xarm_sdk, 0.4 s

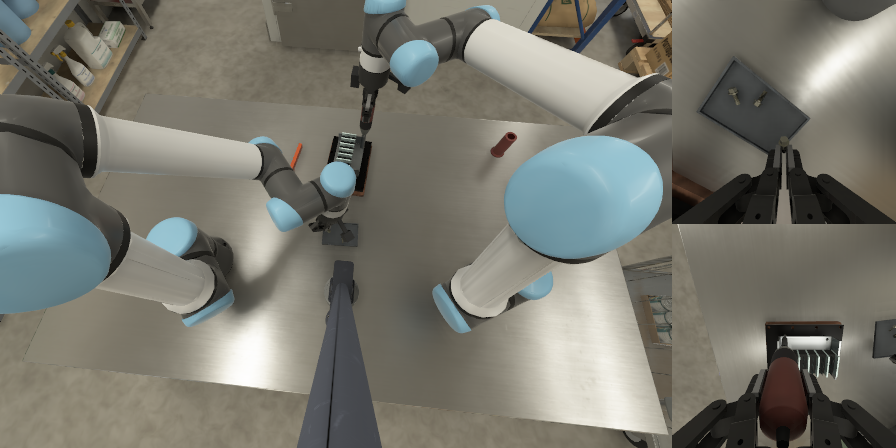R 485 -27 232, 0 1 -100, -100 10 0, 36. L 191 63 58, 0 12 -99, -66 74 10, 4. Camera -104 5 838, 36 4 -93, 10 -100 0
right.set_servo_cartesian([485.5, -26.9, 232.5, -179.8, 0.7, -95.5])
right.set_gripper_position(363)
left.set_servo_cartesian([190.8, 63.2, 58.4, 174.5, 4.5, -138.8])
left.set_gripper_position(40)

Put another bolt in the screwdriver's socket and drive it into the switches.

right.set_servo_cartesian([484.0, -25.2, 273.6, -179.7, 0.8, -95.1])
right.set_gripper_position(265)
left.set_servo_cartesian([241.3, 94.4, 101.9, 178.4, -8.0, -130.6])
left.set_gripper_position(0)
